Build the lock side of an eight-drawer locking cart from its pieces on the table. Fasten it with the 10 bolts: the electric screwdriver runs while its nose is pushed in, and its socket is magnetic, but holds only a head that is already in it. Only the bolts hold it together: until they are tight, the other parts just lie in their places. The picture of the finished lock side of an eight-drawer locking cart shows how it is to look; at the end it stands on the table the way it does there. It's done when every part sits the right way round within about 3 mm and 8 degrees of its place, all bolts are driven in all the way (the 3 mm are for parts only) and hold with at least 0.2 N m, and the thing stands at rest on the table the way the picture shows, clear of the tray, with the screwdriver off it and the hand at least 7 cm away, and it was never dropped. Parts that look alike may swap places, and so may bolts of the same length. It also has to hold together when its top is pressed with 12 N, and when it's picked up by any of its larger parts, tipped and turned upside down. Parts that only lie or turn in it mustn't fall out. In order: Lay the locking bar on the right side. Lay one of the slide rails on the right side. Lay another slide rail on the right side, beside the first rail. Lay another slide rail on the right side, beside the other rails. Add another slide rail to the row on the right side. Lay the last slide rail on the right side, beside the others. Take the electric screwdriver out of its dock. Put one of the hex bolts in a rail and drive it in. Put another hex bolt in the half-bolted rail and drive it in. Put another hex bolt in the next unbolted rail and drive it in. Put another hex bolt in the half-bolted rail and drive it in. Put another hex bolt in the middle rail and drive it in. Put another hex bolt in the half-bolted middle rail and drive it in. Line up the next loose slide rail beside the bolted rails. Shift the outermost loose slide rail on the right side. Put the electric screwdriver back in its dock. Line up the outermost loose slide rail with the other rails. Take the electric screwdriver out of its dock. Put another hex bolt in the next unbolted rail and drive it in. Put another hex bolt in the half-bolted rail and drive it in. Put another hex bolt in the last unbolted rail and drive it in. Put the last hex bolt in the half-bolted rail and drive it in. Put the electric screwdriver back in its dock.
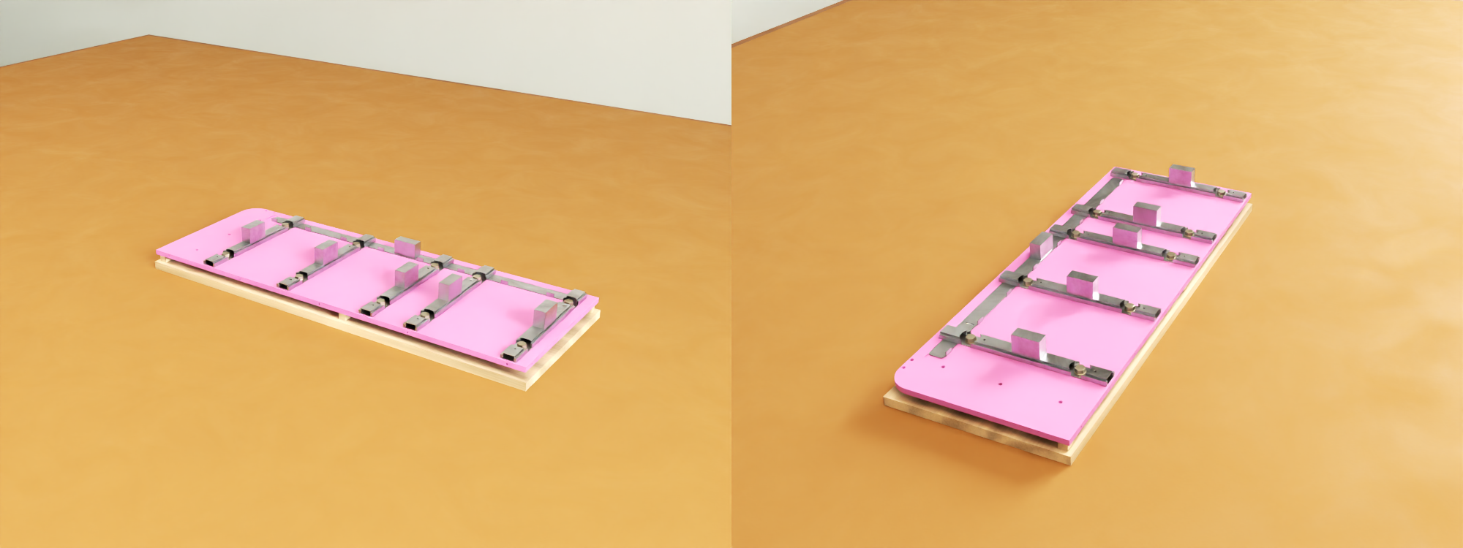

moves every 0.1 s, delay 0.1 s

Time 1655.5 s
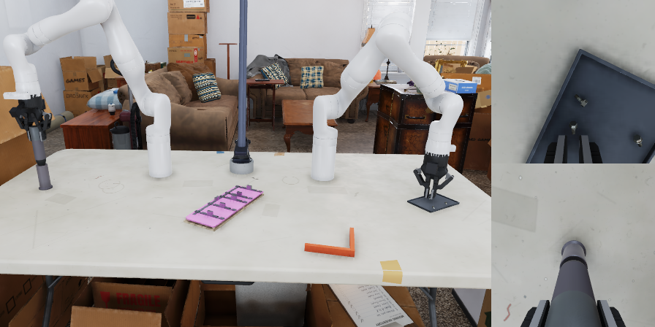C519 R315598598501600500401501515038e386487589 L664641574500600500581500442010e610507556

L500504500500499500500
L500504500
L500504500
L500504501
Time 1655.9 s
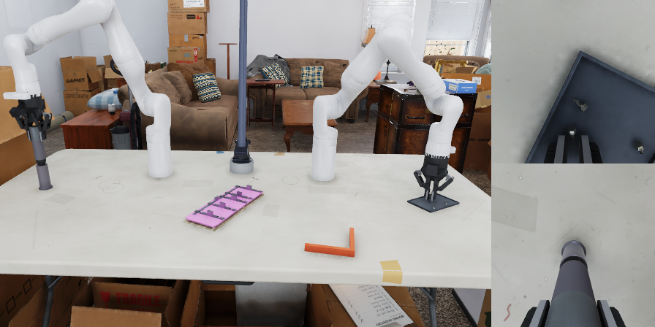C519 R315598598501600500401501515038e386487589 L664642574500600500582500442010e611508555

hold
hold
hold
hold
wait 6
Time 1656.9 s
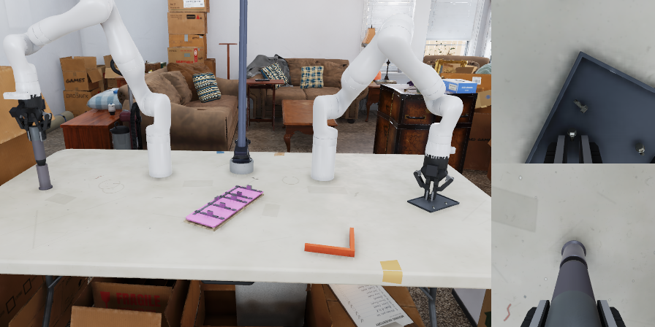C519 R315598598501600500401501515038e386487589 L664642574500600499582500442010e611508555

hold
hold
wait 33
L499502500500500500497
hold
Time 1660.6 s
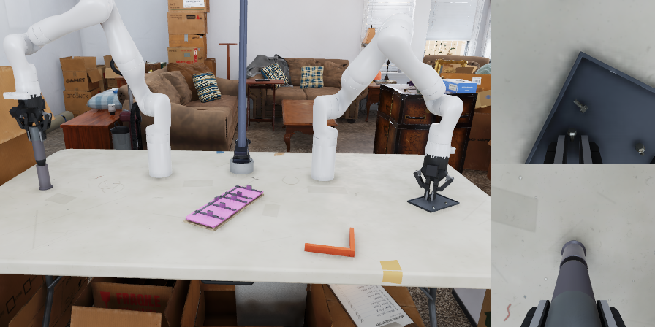C519 R315598598501600500401501515038e386487589 L664642574500600500582500442010e611508555

hold
L500502500
hold
L500502500500500500497
hold
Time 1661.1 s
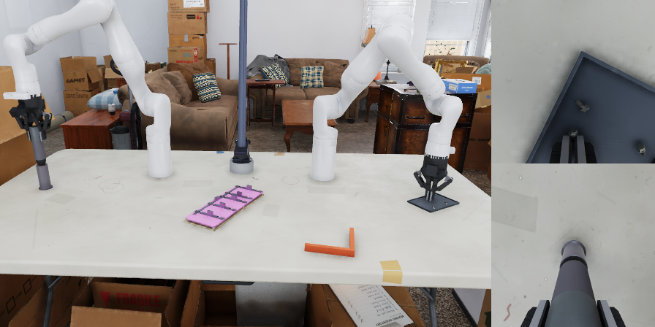C519 R315598598501600500401501515038e386487589 L664643574500600500582500442002e611508555

hold
hold
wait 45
R500498500 L500499500e498502497
R500492500 L500491500
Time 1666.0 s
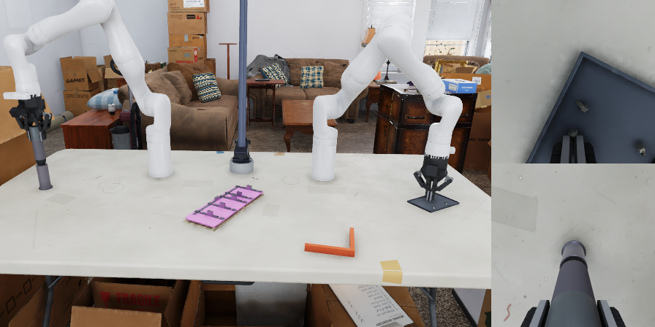C519 R315598598501600500401501515038e386487589 L664643574500600500582500443002e611508555

R500485500 L500483500500502501500
R499476500 L500477499501507502500
R499470500 L497476499502512504500
R499461500e511492509 L493477497502516505500
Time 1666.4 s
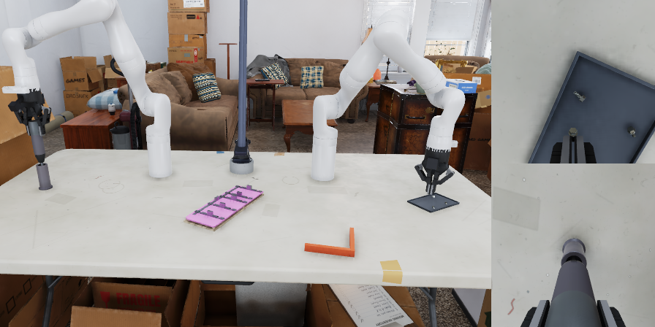C519 R315591598501600500401501515038e388485590 L664635574498600500578502437002e608505557

R501455498 L488479497502518506500
R503453492 L482483495502519507500
R507460483 L478486494502518507500
R512474468499500498500e509500496 L475491493501518507500
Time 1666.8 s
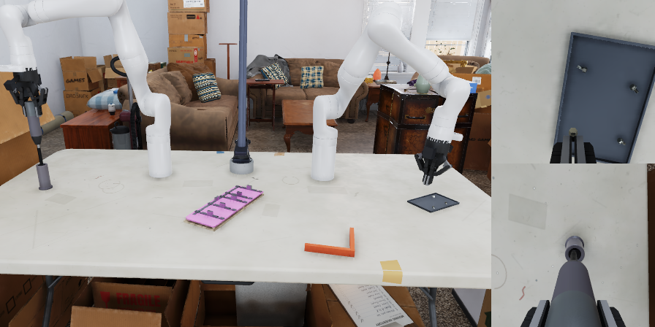C519 R316573596500600500401500515038e393481595 L658627573490599504559509420002e604500561

R516487459498501495500 L475495493501518507500
R519495454497501494500 L474498493501518508500
R519497453496500494500 L475498493500518508500
R519497452496500494500e500508485 L474499494499518508500
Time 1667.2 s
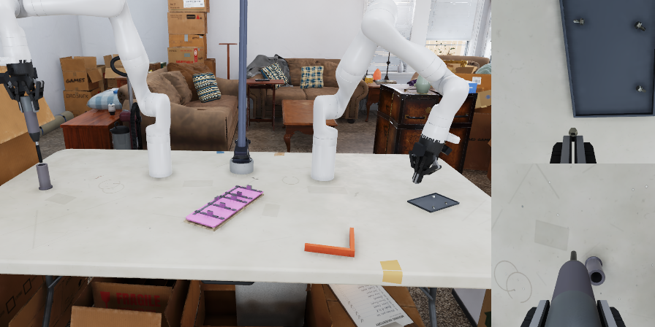C519 R323568579507600497402507516038e395482592 L648625570482598509534515407002e601497562

R520497454496500493500 L473499494499518508500
R523498454496500493500 L473499494499517508500
R525498457497501494500 L473499494498517508500
R530498460497501494500 L474499494498517508500
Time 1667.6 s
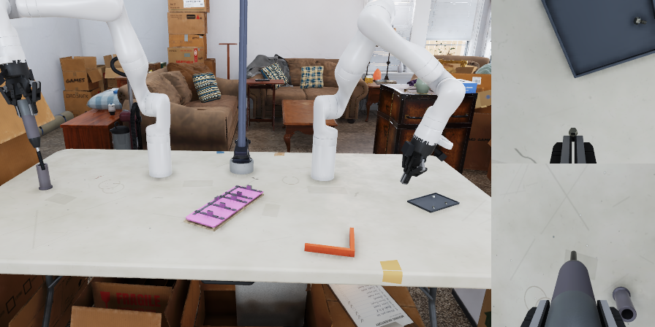C519 R334567558517598492403518516038e396486585 L635624567473595513504515401002e598495564

R535497464496500494500e512501494 L474499493498517509500
R537497469496500493500 L474498493497517509500
R540497473496501493500 L474498494497517509500e497500499
R543496478496501493500 L474498493496516509500
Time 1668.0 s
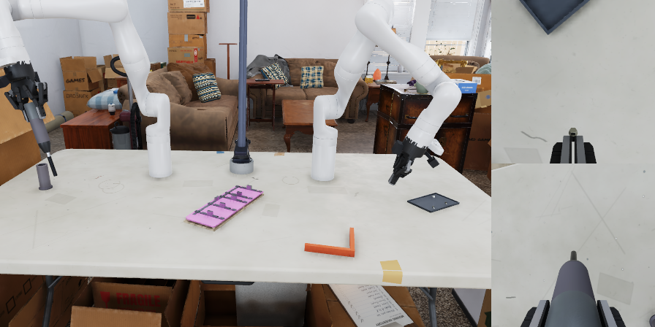C519 R349567544526596487405528516038e401486584 L624623564466592517477510403002e597494565

R547496480496500494500 L473500492496516510500
R548497483497500494500 L474500493496516510500
R548498487497500493500e520492512 L474499494496516510500
R548498492497501493500 L475499494495516510500
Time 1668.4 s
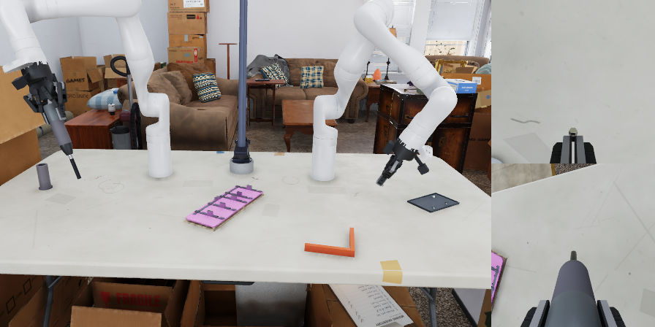C519 R369566537534592483408537514038e410482589 L613623561458588521454500411002e597495564

R548499497497501493500 L476499493495516510500
R550498501497500493500 L475499493495515510500
R550497504497500493500 L474498493494515510500
R550497507497500493500e514488535 L474498494493515510500
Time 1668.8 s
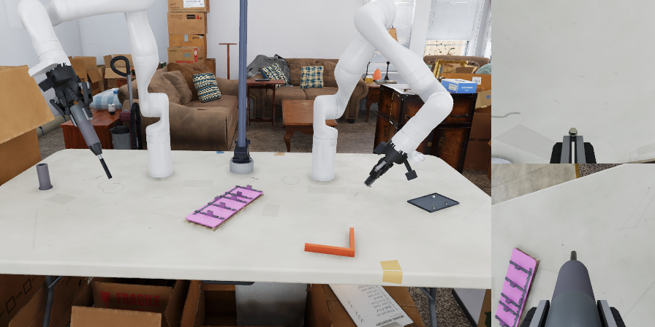C519 R388566537542588479412545514038e416478597 L604623558452584525438487423002e598496564

R549497510497500493500 L474498493493515511500
R549496512496500493500 L474499493493514511500
R548496513496500494500 L474499493493514511500
R548497514497500494500 L474498494493514511500
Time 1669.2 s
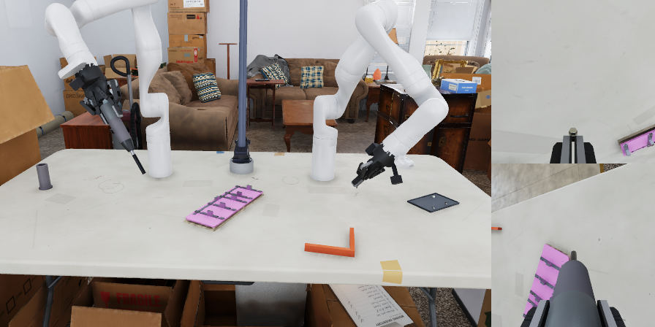C519 R411565542551582474417555511038e419472618 L592622555444578528425468442002e599497563

R547497515497501493500 L474498494493513511500
R546497517497501493500 L474498493492513511500
R546496518497500493500 L474498493492513512500
R545495519497500493500 L474497494492513512500e501507493
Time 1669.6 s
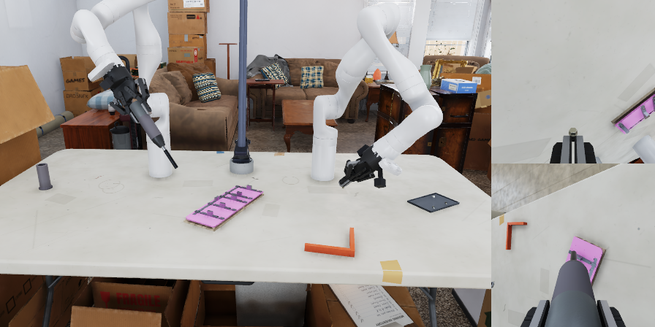C519 R429565548557577471422561510038e415470633 L582621552439573531422452460002e600498561

R542495518497500493500 L474498494491512512500
R536496515498500495500 L473498493491512512500
R526497511499500497500 L474499493491512512500
R513498505 L474498493490511512500
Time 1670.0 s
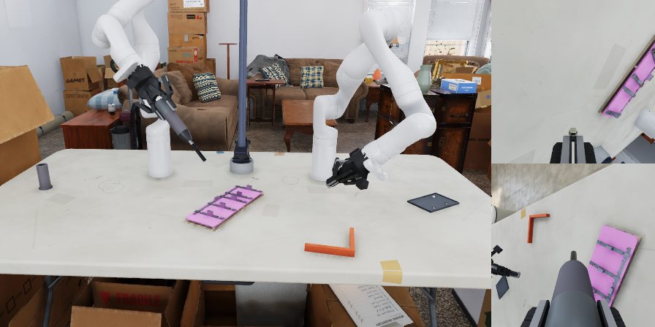C519 R445564555562572469427567509038e408471648 L571621549433566535426435482002e600501559

R503498501499500499500 L474498493490511513500
L474499493490511513500
L474499492490510513500
L474498493490510513500
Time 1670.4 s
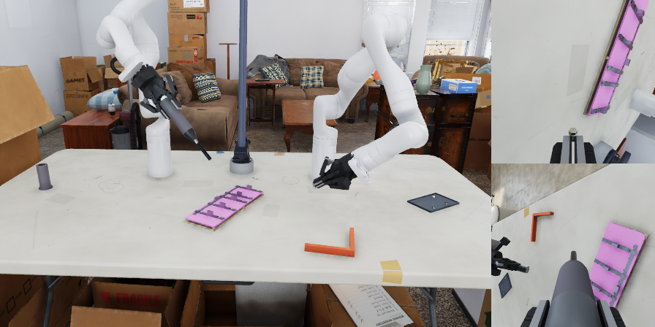C519 R447564555563571468427568508038e406471651 L559620546428559537438422504002e602505555

L474499494490510513500
L475498493489509513500
L476498494489509513500
L475497494489508513500
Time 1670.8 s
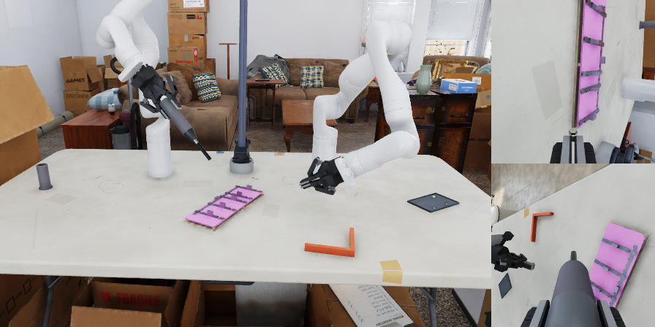C519 R447564555563571468427568508038e406471651 L547619543423550540458413527002e605511551

L473498494489508513500e499512490
R499499500499500499500 L474498493488508513500
L474498493488508513500
L475499492488507513500
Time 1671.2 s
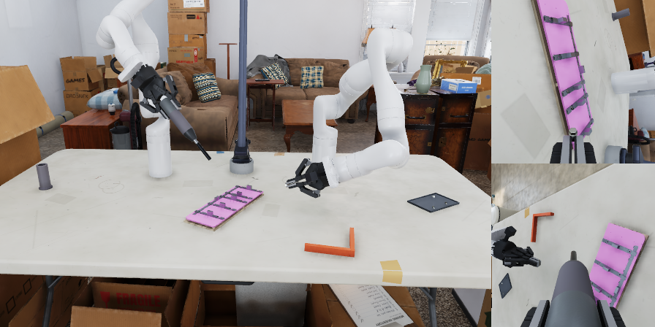C519 R447564555563571468427568508038e406471651 L538618540420543541476413544002e604515548

L474499494489507514500
L474499494488506514500
L475499494488506514500
L475499493488505513500
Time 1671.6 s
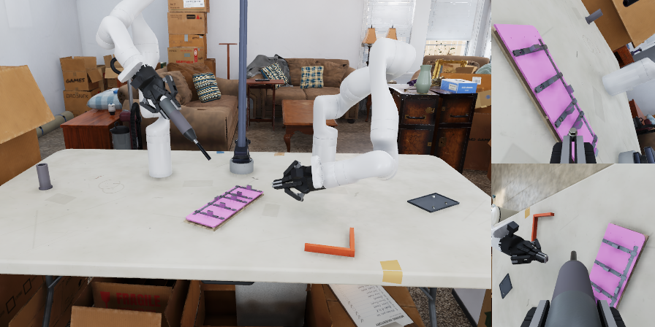C519 R447564555563571468427568508038e406471651 L525617537416533543501421562002e606524542

L474499494488505513500
L473498493487505514500
L474498493487505514500
L474497493487504514500
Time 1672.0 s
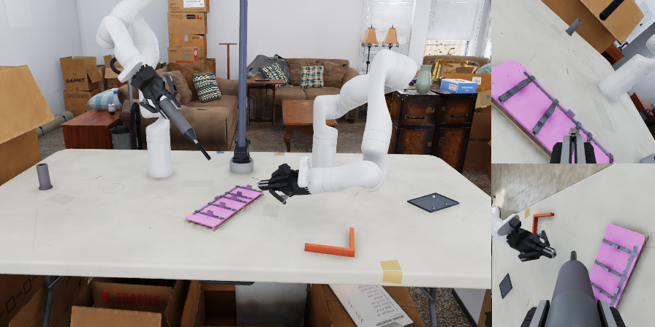C519 R447564555563571468427568508038e406471651 L514617534414524545521436574002e606533537

L474497493488503514500
L475498494488503514500
L475499495487503514500
L474499497487502514500
